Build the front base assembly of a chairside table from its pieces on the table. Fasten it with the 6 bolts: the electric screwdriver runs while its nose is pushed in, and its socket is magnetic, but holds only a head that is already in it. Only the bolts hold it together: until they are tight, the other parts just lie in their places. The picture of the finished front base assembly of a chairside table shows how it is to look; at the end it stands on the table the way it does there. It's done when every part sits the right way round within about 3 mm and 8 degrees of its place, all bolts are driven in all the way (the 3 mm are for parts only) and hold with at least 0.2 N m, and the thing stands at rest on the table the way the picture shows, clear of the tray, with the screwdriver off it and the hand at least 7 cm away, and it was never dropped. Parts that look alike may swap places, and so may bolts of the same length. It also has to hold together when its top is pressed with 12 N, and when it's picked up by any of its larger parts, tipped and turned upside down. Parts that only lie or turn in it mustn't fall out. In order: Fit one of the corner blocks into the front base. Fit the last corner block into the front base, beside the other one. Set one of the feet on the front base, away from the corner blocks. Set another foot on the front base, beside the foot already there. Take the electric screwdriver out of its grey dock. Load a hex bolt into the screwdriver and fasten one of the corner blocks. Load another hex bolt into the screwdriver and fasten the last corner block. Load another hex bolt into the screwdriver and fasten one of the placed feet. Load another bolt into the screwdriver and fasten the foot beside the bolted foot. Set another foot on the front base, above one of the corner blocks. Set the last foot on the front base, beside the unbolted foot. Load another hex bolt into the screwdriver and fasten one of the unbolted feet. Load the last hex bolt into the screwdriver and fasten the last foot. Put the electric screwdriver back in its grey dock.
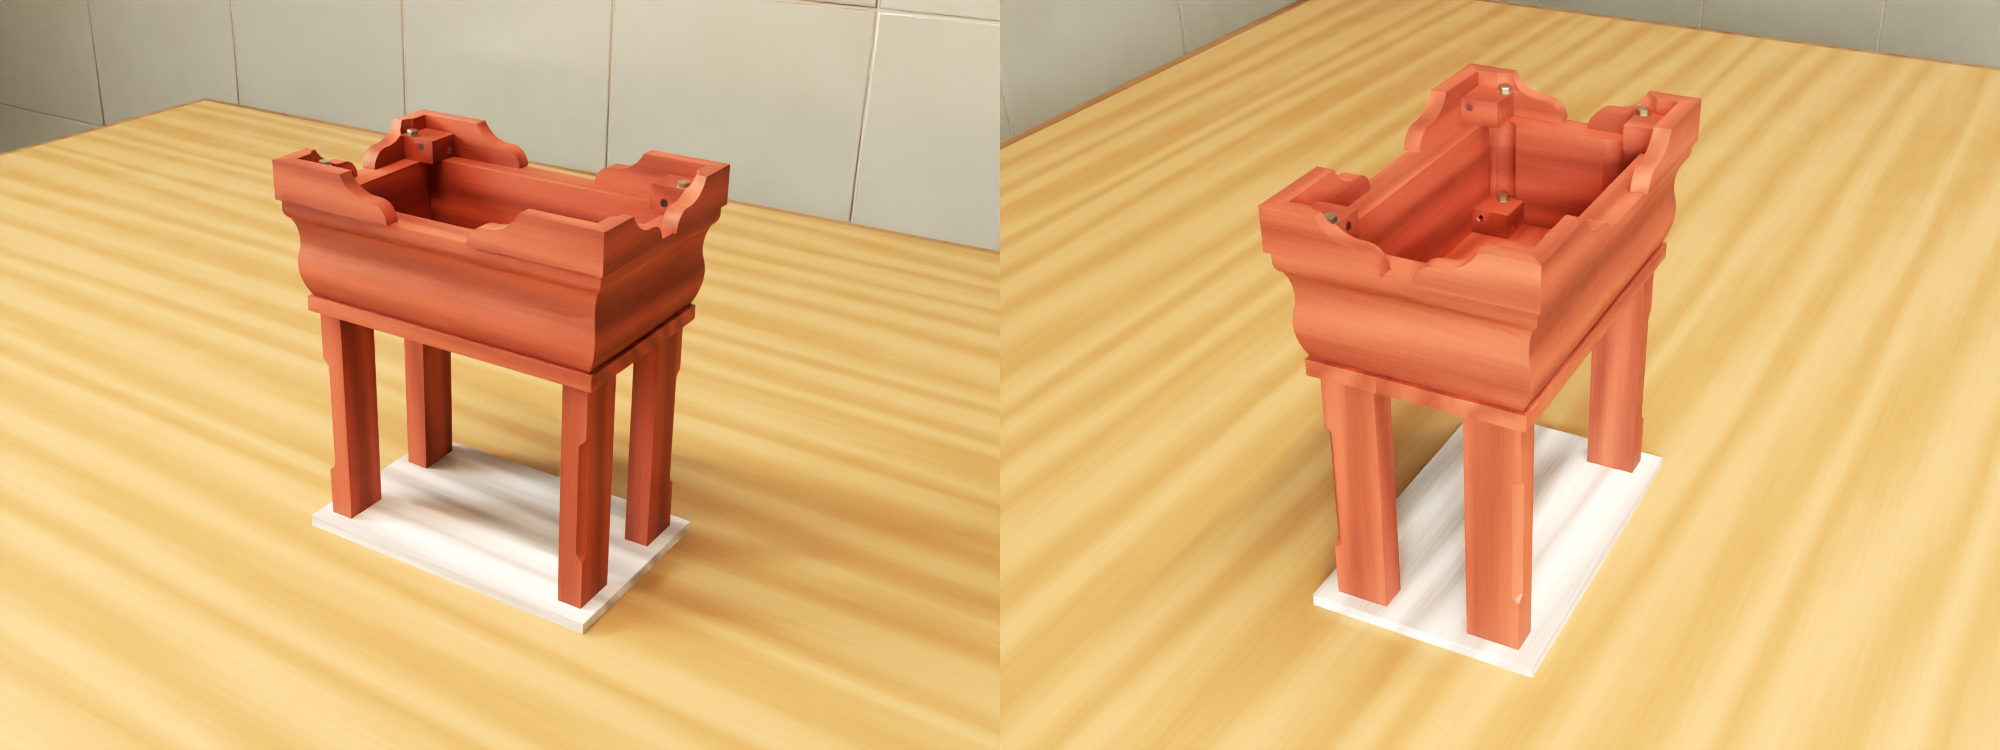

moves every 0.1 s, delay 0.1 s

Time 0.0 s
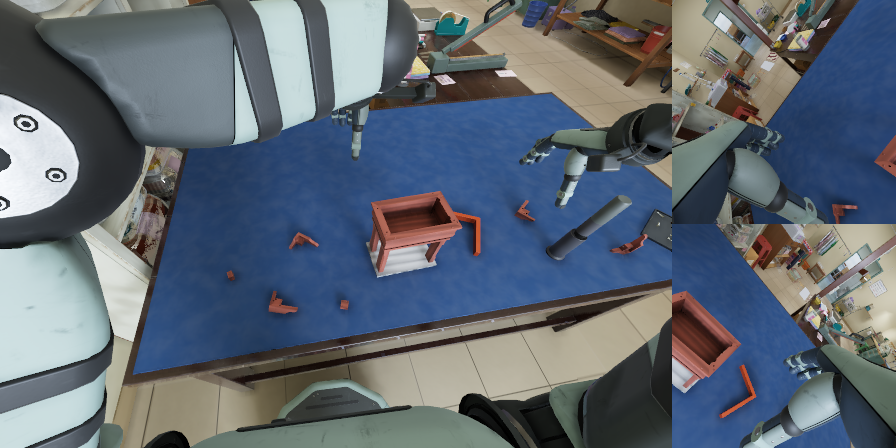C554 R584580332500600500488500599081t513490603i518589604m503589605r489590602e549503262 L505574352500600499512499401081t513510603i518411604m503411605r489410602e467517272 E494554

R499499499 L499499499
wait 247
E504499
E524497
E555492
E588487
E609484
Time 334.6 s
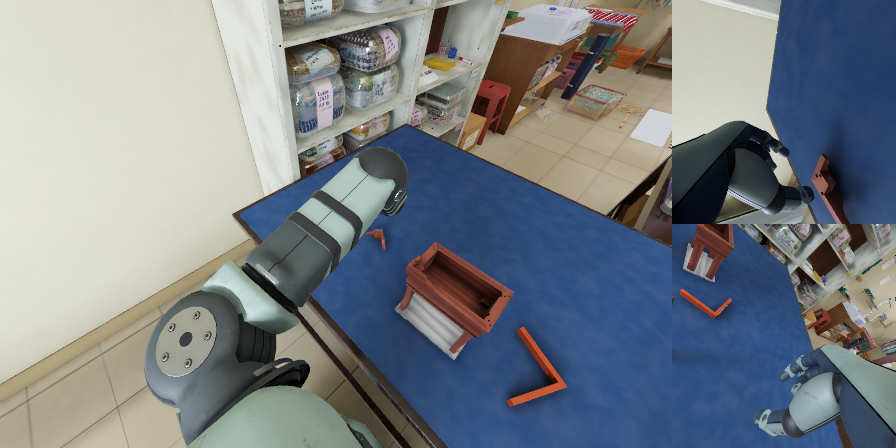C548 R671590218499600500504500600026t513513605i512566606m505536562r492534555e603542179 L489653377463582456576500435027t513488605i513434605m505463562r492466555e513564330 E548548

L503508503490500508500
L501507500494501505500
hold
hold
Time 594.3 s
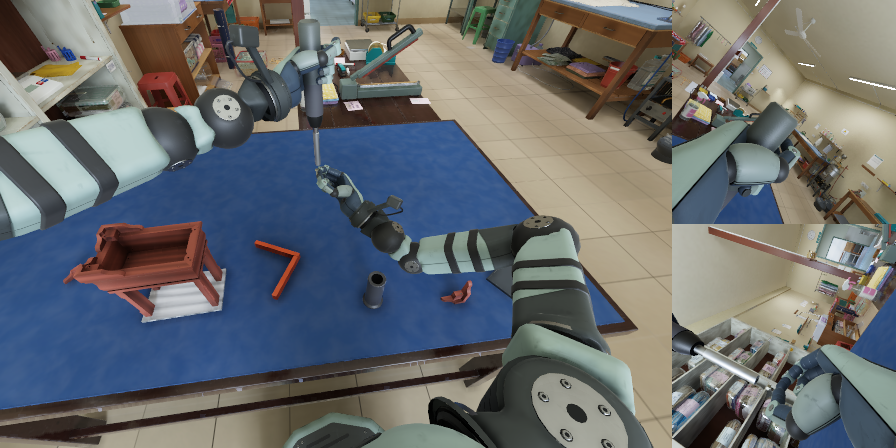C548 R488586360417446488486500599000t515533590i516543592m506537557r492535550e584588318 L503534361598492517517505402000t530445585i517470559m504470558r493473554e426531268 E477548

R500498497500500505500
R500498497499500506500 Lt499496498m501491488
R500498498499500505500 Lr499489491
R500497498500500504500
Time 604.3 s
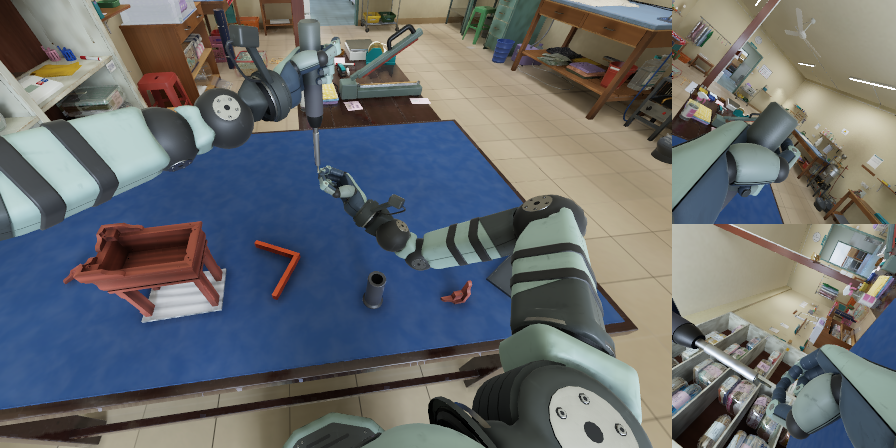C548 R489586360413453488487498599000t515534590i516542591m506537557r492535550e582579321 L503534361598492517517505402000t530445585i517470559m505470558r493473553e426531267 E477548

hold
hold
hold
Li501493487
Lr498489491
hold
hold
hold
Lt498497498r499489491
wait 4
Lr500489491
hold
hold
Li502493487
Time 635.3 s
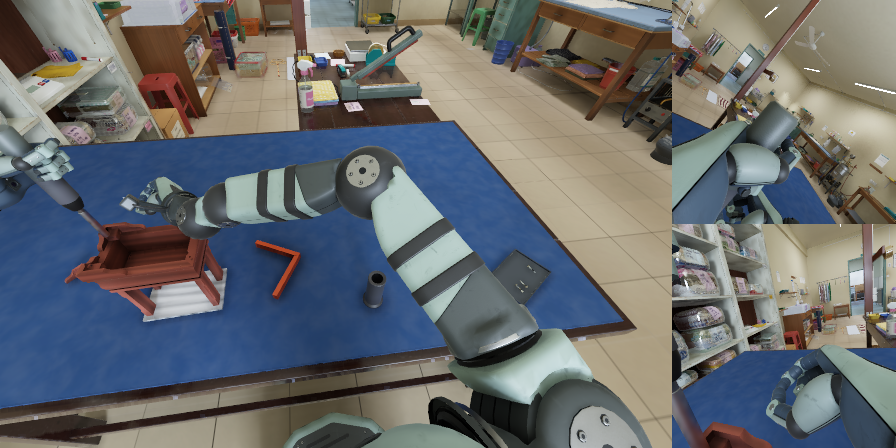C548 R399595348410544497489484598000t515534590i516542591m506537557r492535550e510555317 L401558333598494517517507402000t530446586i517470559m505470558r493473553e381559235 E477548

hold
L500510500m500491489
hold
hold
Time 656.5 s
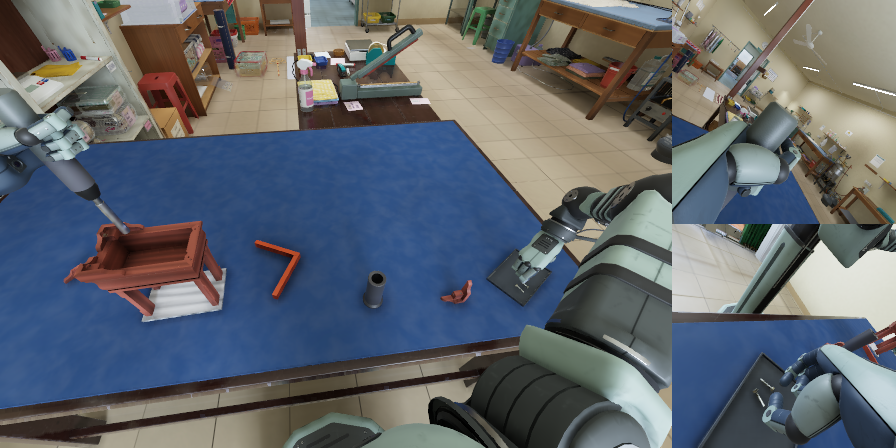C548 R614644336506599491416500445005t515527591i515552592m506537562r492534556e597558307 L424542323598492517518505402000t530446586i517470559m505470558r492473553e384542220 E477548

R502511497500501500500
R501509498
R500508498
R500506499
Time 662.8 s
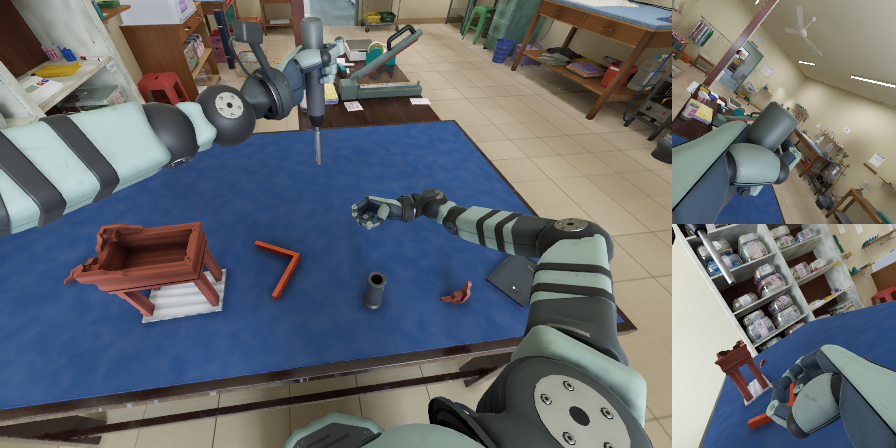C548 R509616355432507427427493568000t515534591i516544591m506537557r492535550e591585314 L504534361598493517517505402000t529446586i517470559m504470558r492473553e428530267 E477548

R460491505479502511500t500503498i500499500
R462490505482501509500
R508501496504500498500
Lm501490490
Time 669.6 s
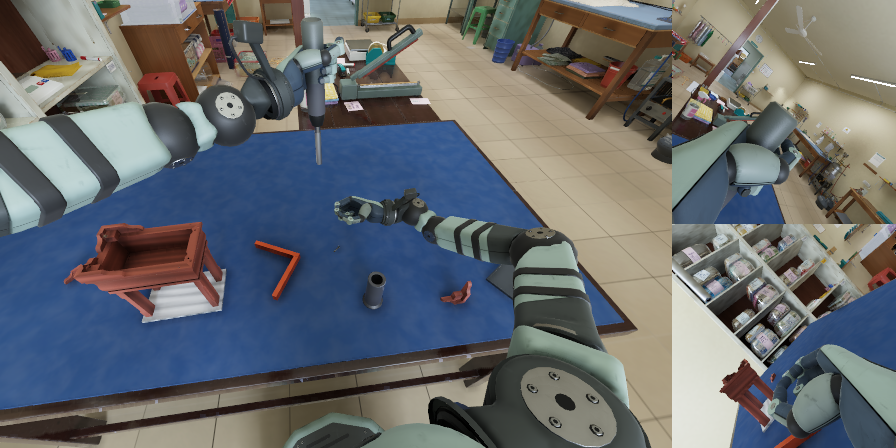C548 R500614356431489429429499570000t515535590i516544591m506537557r492535550e585593316 L504534361598493517517505402000t529446586i517470559m505470558r493473553e428530267 E477548

R510501498501500499500
R518501497504500498500t500500499i500500499m500500501r500499501
R525500497507500496500t500496500i499504500m500499503r500499503
R532500496511501494500t500493501i499507501m499500504r500499505
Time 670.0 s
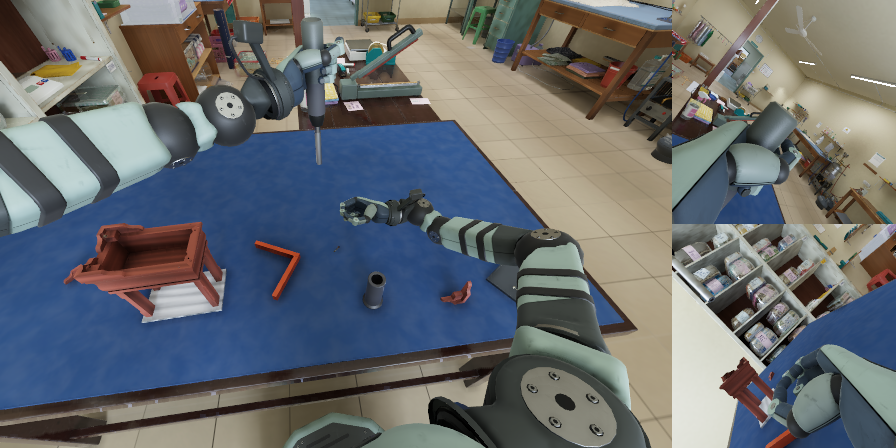C548 R505615356430491429429498570000t515535590i516544591m506537557r492535550e588592315 L504534361598493517517505402000t529446586i517470559m505470558r493473553e428530267 E477548

R539500495515501491500t500493501i499507501m499500504
R544500495519501489500m500501503
R547500494521500487500r500500501
R545499495521499487500m500500501e521474480 Lm499491489
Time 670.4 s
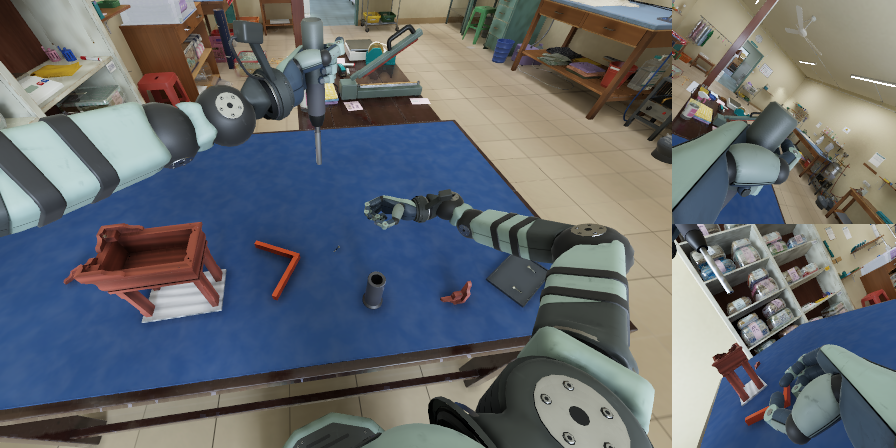C548 R521616355430516431429491570003t514528591i515551591m505536561r492534555e597583310 L504534361598493517517505402000t529446586i517470559m505470558r493473553e428530267 E477548

R541498496519498488500 Lr499489491
R539498496519497488500e513483484
R539498496519497488500
R539498494518496488500e507488490 Lm500491489
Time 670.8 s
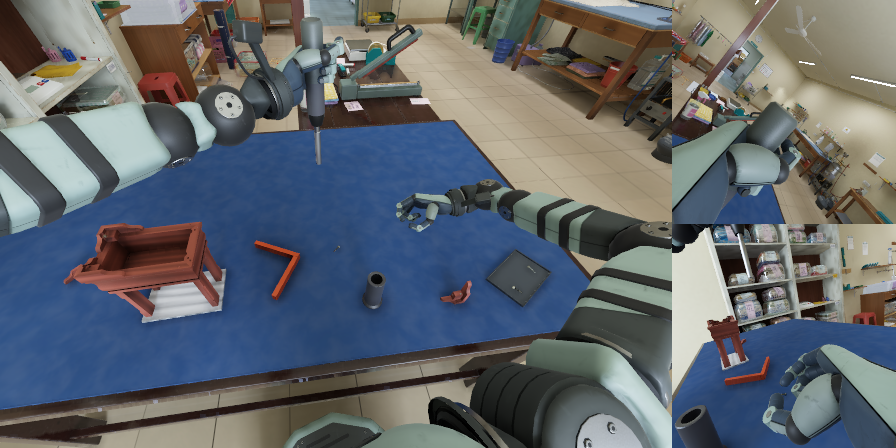C548 R541617354437548439426484565005t514527591i515552591m505536562r492534555e605572301 L503533361598493517517505402000t529446586i517470559m504470558r492473553e427530267 E477548

R542499494519495487500
R545501494519494486500
R547502495519493485500 Lm501491489
R548503495518492485500
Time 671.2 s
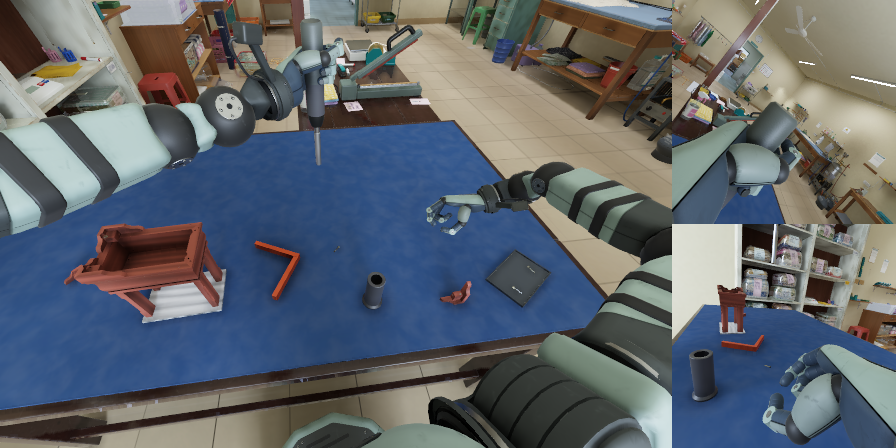C548 R560620353451573452419481555005t514527591i515552591m505536562r492534555e608568296 L503534361598493517517505402000t529446586i517470559m504470558r492473553e427530267 E477548

R548504494516492486500
R548504494515492487500e494484503
R548507494514491488500
R548510494512490489500
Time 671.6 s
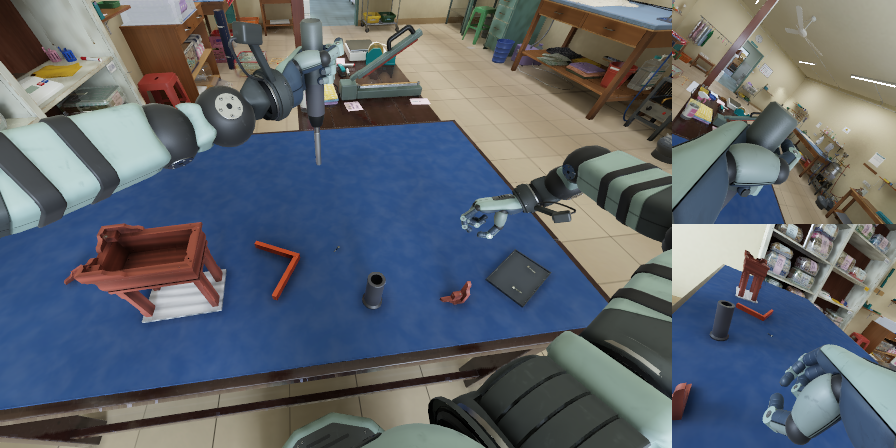C548 R582623352471591469410486542005t514527591i515552591m505536562r492534555e607560296 L503534361598493517517505402000t529446586i517470559m505470558r492473553e427530267 E477548

R548511494510490490500
R547512494509491490500 Li502493489
R546513494508492491500
R544515494507492493500 Lr498489492
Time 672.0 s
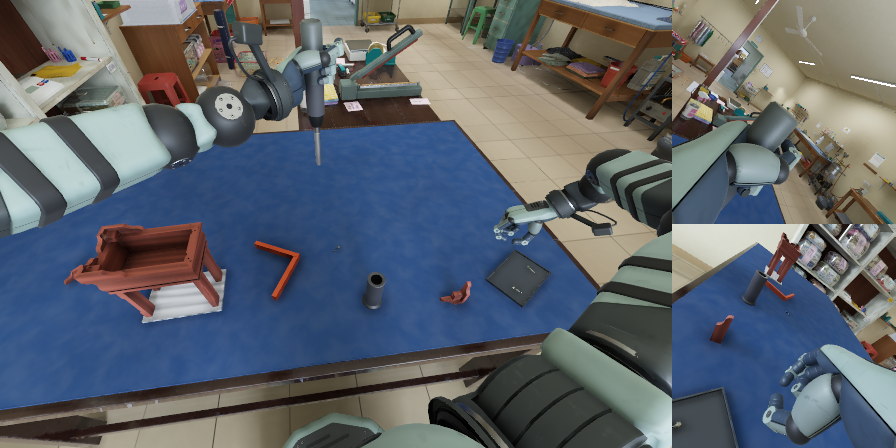C548 R604629351489598482404494527005t514527591i515552591m505536562r492534555e604557298 L503534361598493517517505402000t529446586i517470559m505470558r492473553e427530267 E477548

R540518494506493495500
R533520495504495497500
R523517497
R514513497
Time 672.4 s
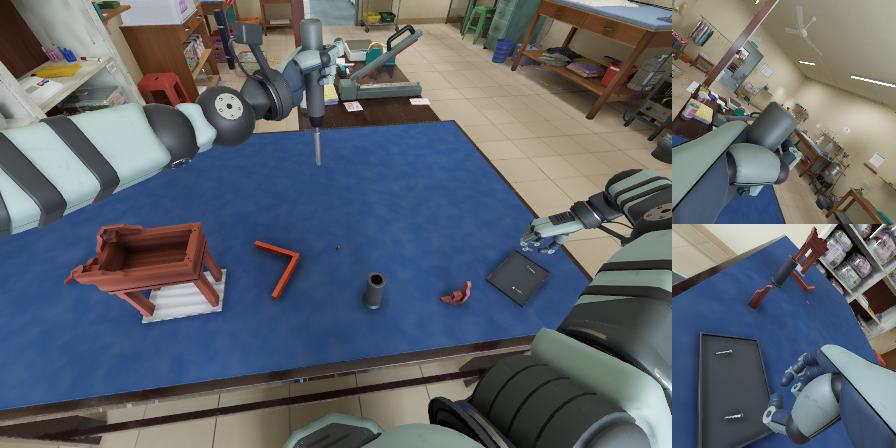C548 R622637350497599489401499516005t514527591i515552591m505536562r492534555e604565301 L503534361598493517517505402000t530447586i517470559m505470558r492473553e427530267 E477548

R506507498501500499500
Lr500489491
R498498498
Lm500491490
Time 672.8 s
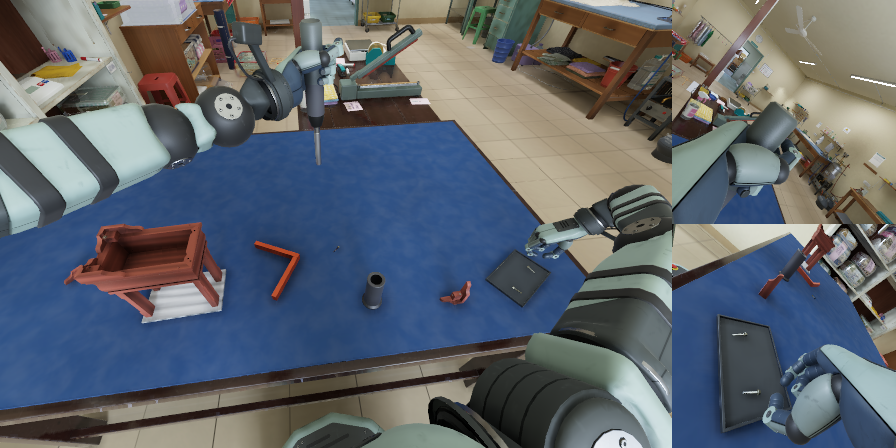C548 R626641350498599490401500516005t514527591i515552591m505536562r492534555e604571302 L503534361598493517517505402000t530447586i517470559m505470558r492473553e427530267 E477548

hold
hold
hold
Li501492488
hold
Lm499491489
hold
hold
hold
hold
hold
Lm501491489
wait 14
Lr498489492
hold
hold
hold
hold
Lr500489491
hold
hold
Lm500491490
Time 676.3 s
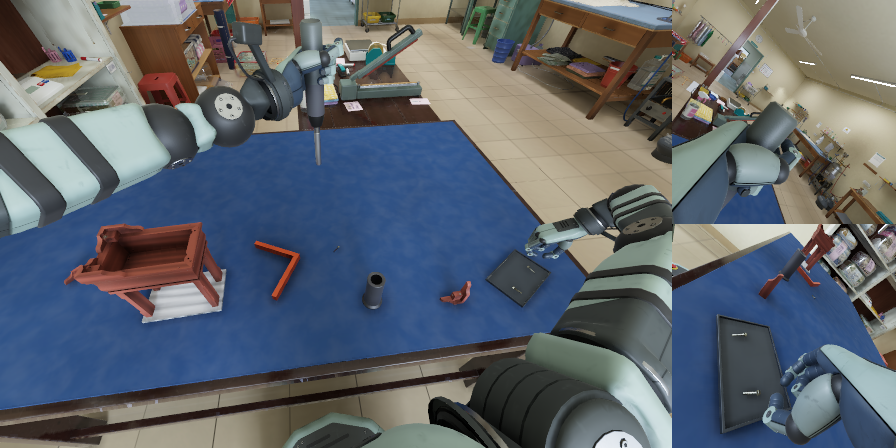C548 R626641350499599490401500516005t514527591i515552591m505536562r492534555e604571302 L503534361598493517517505402000t529447586i517470559m504470558r492473553e427530267 E477548

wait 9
Lm499491489
hold
hold
hold
Li501492489m500491489
hold
Lm501491489
hold
hold
hold
hold
hold
hold
hold
R496499497500501500500
R494499497500502500500
R494499497
R496498497499501499500
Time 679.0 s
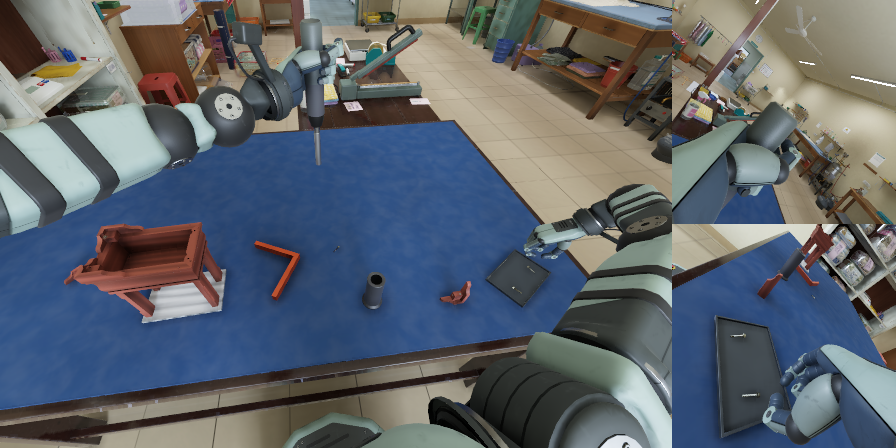C548 R625641349498599490401500517005t514527591i515552591m505536562r492534555e604570301 L503534361598493517517505402000t529446586i516470559m505470558r492473553e427530267 E477548

hold
R499498498500500500500
hold
Lr499489491
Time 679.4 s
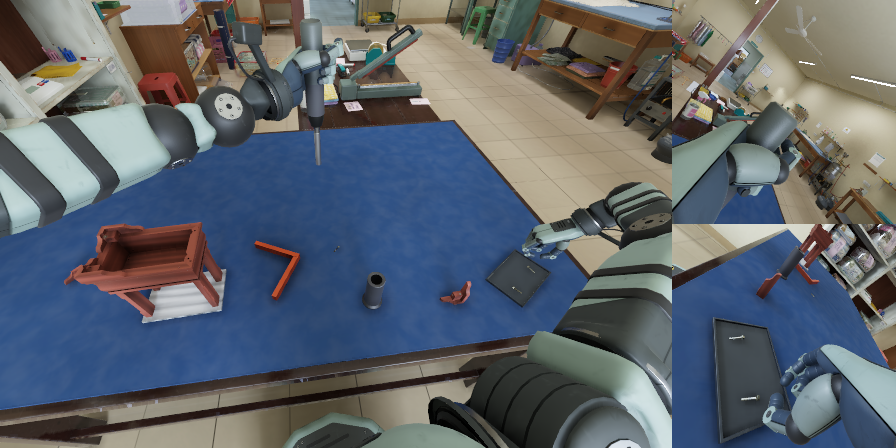C548 R624641349499599489402501518005t514527591i515552591m505536562r492534555e604569301 L503534361598493517517505402000t529446586i516470559m505470558r492473553e427530267 E477548

Li502493488
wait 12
Li501492489
hold
hold
Lm499491489
hold
hold
hold
hold
Lm501491490
hold
hold
hold
Lr499489492
hold
Lm500491489
hold
hold
Li501493488
hold
hold
hold
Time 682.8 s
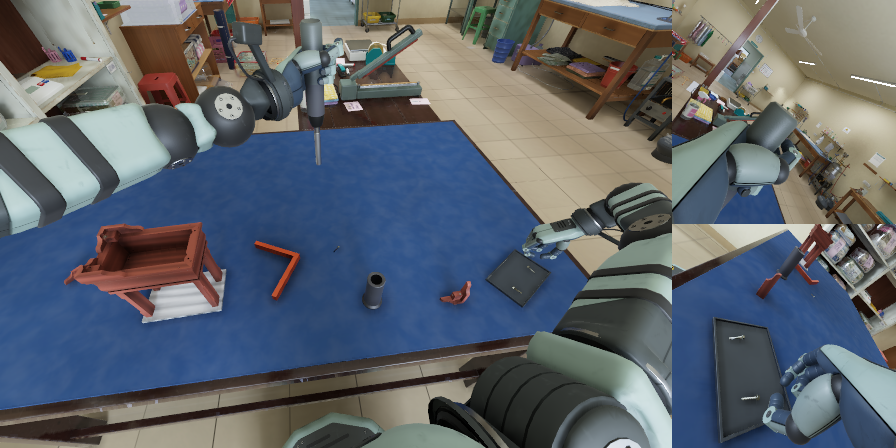C548 R624641349499599489402501518005t514527591i515552591m505536562r492534555e604569301 L503534361598493517517505402000t529447586i516470559m505470558r492473553e427530267 E477548

hold
hold
hold
hold
hold
hold
Lr499490491
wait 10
Li502492489
hold
R498498499
R498495504
R498492509500501500500t500499500i500501500
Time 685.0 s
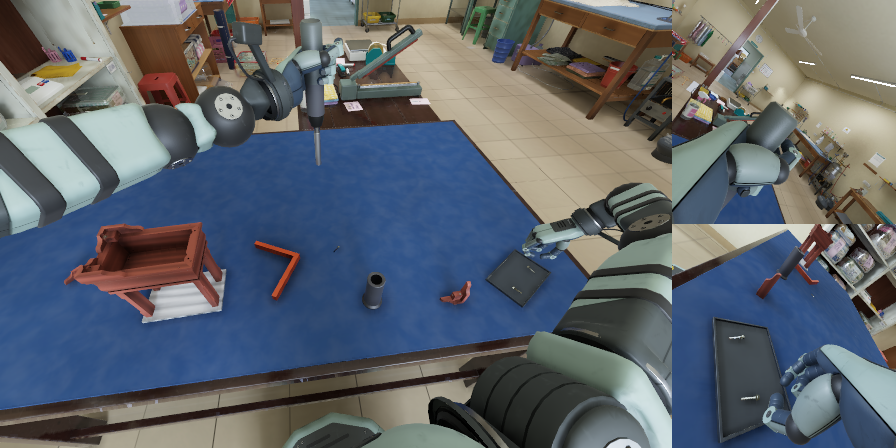C548 R624641350499599489402501518005t514527591i515552591m505536562r492534555e604569302 L503534361598493517517505402000t529447586i517470559m505470558r492473553e427530267 E477548

R498488515500503500500
R498485519500506500500
R498483522500513500500t500499500 Lr499489492
R498482522501519500500
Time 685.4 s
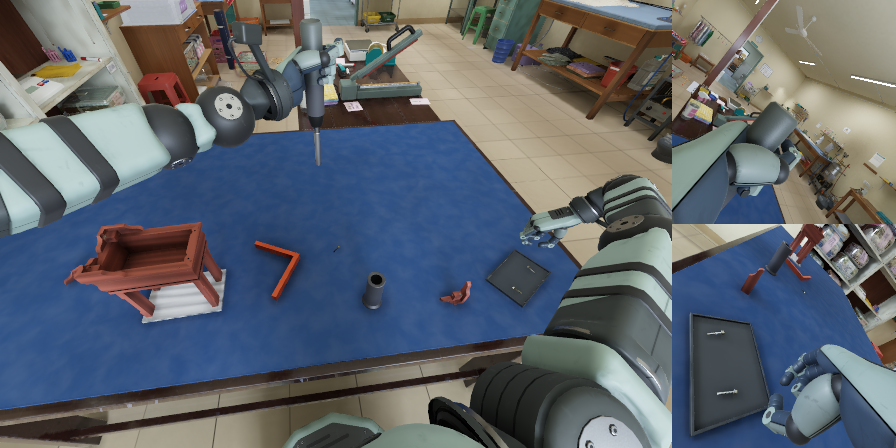C548 R624637357498599489403501523006t514526591i515553591m505536562r492534555e601574305 L503534361598493517517505402000t529447586i517470559m505470558r492473553e427530267 E477548

R498483519501523500500
R499485514501526500500
R500489509501527500500
R501492505500526499500
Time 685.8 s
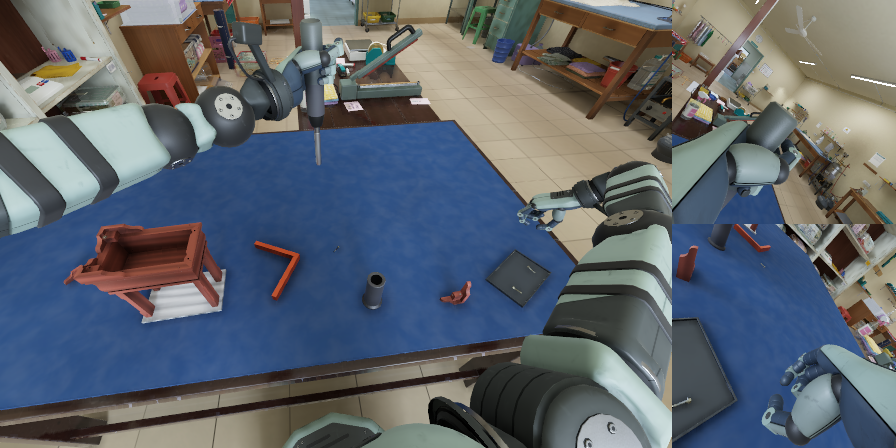C548 R624630366494599491416500554006t514526591i515553591m505536562r492534555e601571306 L503534361598493517517505402000t529447586i517470559m505470558r492473553e427530267 E477548

R501495502500526499500e509493487 Li501493488
R501496500500526500500
R501497497500525500500
R501498496500524500500
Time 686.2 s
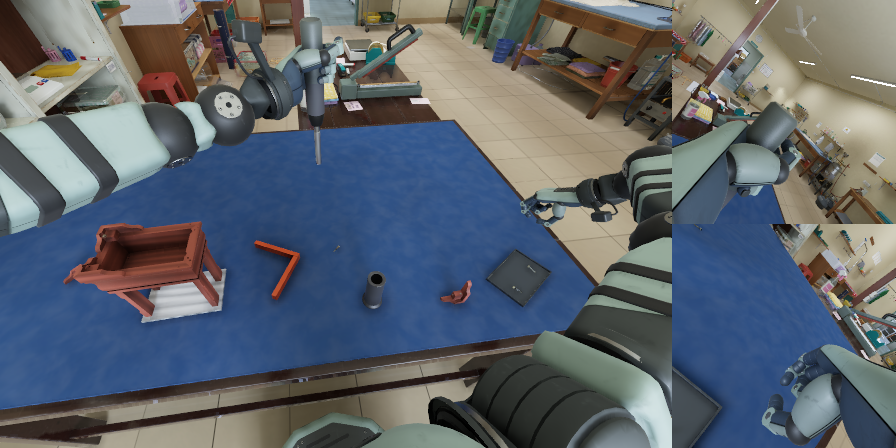C548 R625628369491599494444500583006t514526591i515553591m505536562r492534555e606566299 L503534361598493517517504402000t529447586i517470559m505470558r492473553e427530267 E477548

R501499494500522500500
R500501493499521499500
R500503490499521499500e506544481 Lr500489491
R502504486499524499500
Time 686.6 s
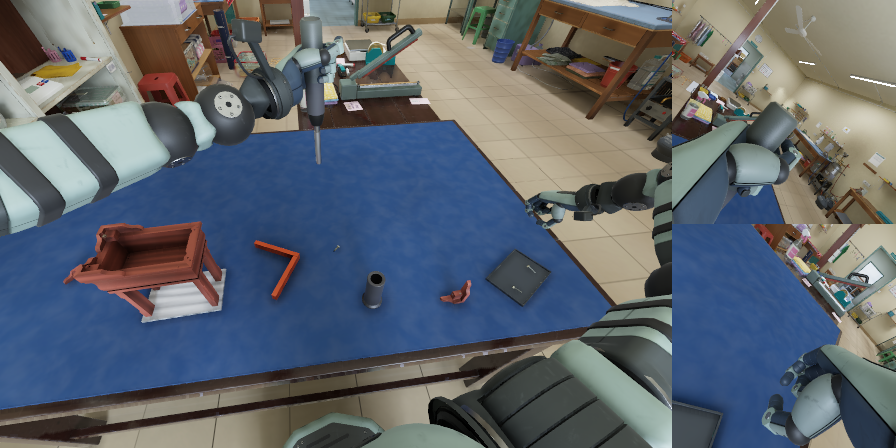C548 R625628368489599497475500597006t514526591i515553591m505536562r492534555e612580290 L503533361598493517517505402000t529447586i517470559m505470558r492473553e427530267 E477548

R505506481500526499500e504536472
R505511477501526499500e504532468
R505515472500523499500e503526466
R504517469500517500500e501519465
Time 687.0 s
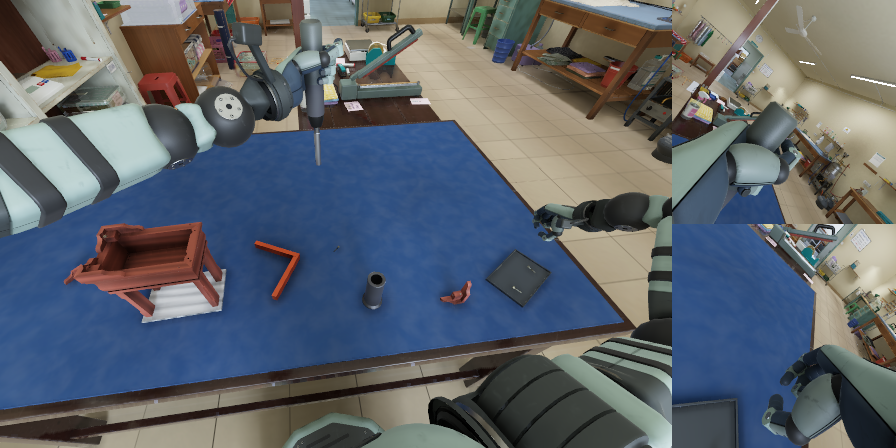C548 R627632360489599501513501599006t514526591i515553591m505536562r492534555e614598277 L503534361598493517517505402000t529447586i517470559m505470558r493473553e427530267 E477548

R503517471500510500500e501511467 Lr499489491
R501513477e501504474
R500508485
R500503494
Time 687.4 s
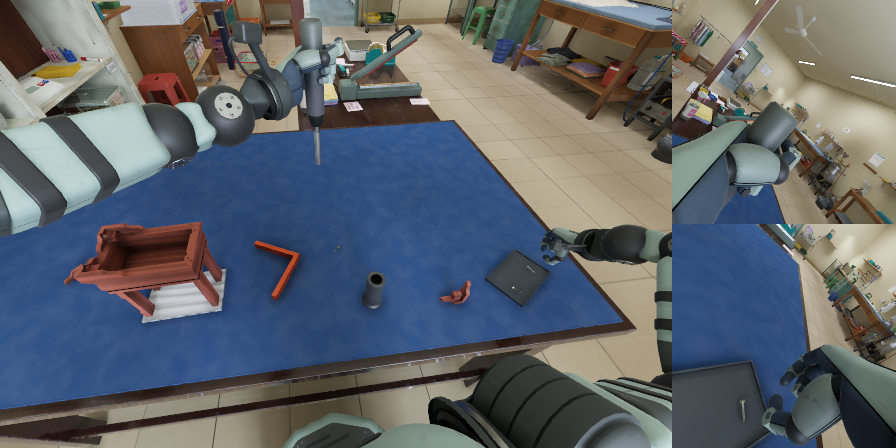C548 R628640349490599502530501595006t514526591i515553591m505536562r492534555e615604263 L503534361598493517517505402000t529447586i517470559m505470558r493473553e427530267 E477548

hold
R499499499
hold
hold
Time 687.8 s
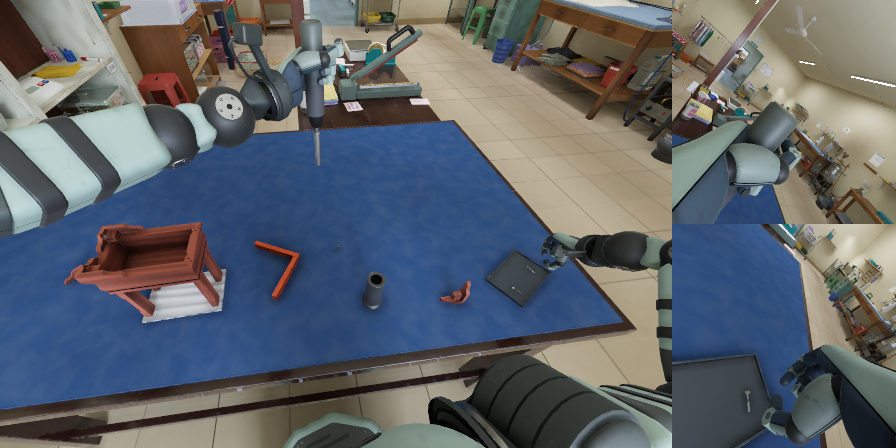C548 R628641347490599502530501595006t514526591i515553591m505536562r492534555e615605261 L503534361598493517517505402000t529447586i517470559m505470558r493473553e427530267 E477548

hold
Lr498489491
hold
hold
Li501492489
hold
hold
Lr500489492
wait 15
Li502493488
R500499499501502500500t500501500 Lr499490491
R499499499501504500500
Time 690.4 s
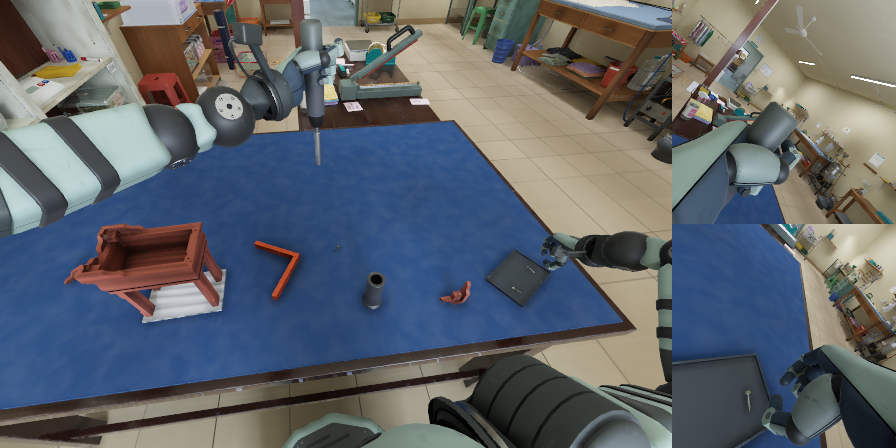C548 R628641347490599502530501595006t514526591i515553591m505536562r492534555e615605261 L503534361598493517517505402000t529447586i517470559m505470558r492473553e427530267 E477548

R498500498500506500500
R498501498500508500500
R499502498500510500500
R499502498500513500500
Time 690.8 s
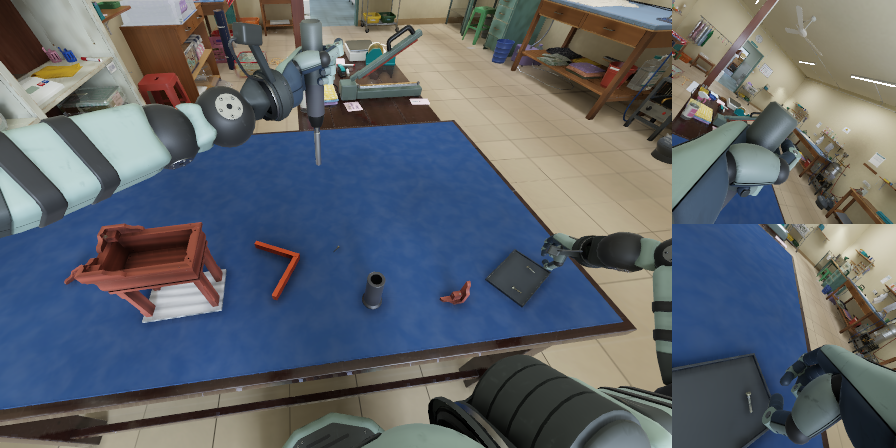C548 R628642347490599504538500592006t514527591i515553591m505536562r492534555e614606261 L503534361598493517517505402000t529447586i517470559m505470558r492473553e427530267 E477548

R498502498500515500500
R497502498500516500500
R497502498500517500500
R498502498500517500500
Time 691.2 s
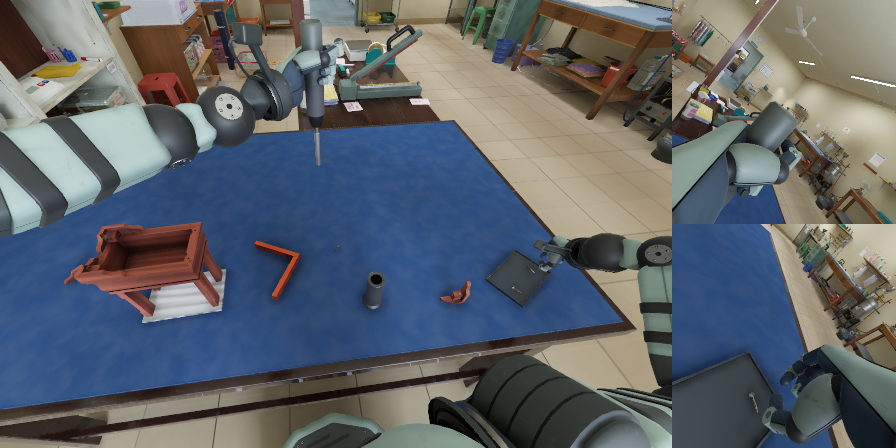C548 R628643347491599506558501582006t514527591i515553591m505536562r492534555e614606261 L503534361598493517517505402000t529447586i517470559m505470558r492473553e427530267 E477548

R498502498501516500500
R498502498501515500500 Li501492489
R498501498500514500500
R498501498500514500500
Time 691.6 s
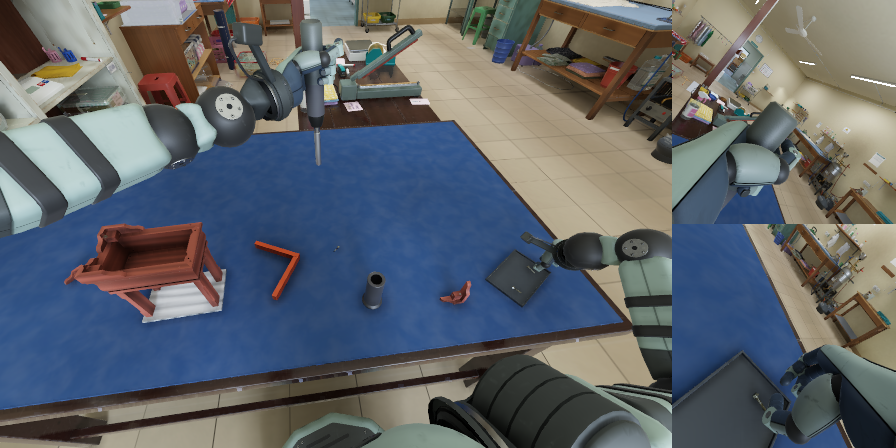C548 R627645347492599508576500565006t514527591i515553591m505536562r492534555e615605263 L503534361598493517517505402000t529447586i517470559m505470558r492473553e427530267 E477548

R498502498500513499500
R498502498500513500500
R498501498500512500500 Lr499489492
R498501498500511500500
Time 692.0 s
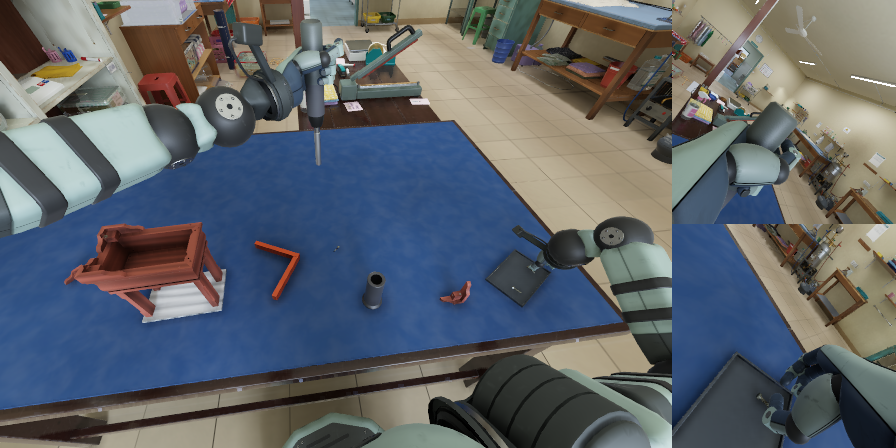C548 R626646347495599510588500548006t514527591i515553591m505536562r492534555e616600268 L503534361598493517517505402000t529447586i517470559m505470558r492473553e427530267 E477548

R498501498500511500500
R499501498500511500500
R499500499500510500500
R499500499500509500500
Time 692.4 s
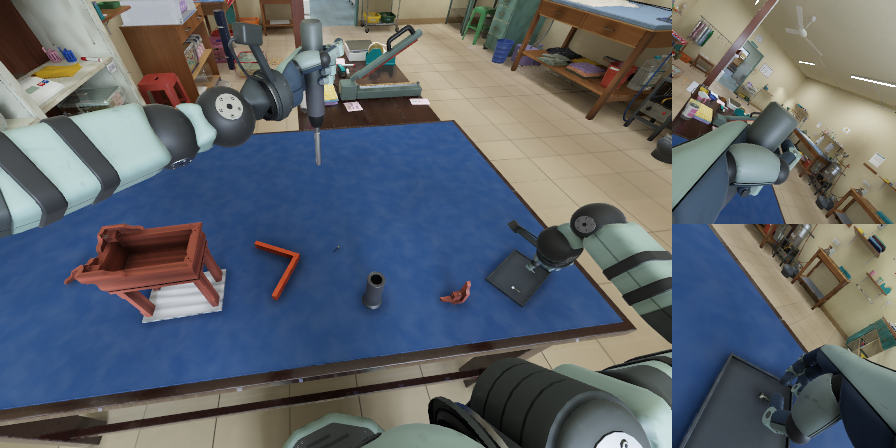C548 R626647346497599510595500533006t514527591i515553591m505536562r492534555e618588274 L503534361598493517517505402000t529447586i517470559m505470558r492473553e427530267 E477548

R498500498500508500500
R498500498500508500500
R498500499500508500500
R499500499500507500500
